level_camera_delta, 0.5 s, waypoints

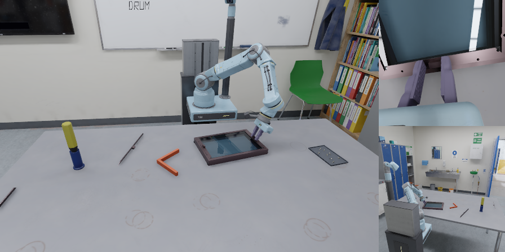R 336 608 1018, -40 91 -13, -30 0 95, 25. Base. Camera 1414, 0 48 88, 100 0 0

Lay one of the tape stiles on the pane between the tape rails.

R499494502500500500501 B500500500
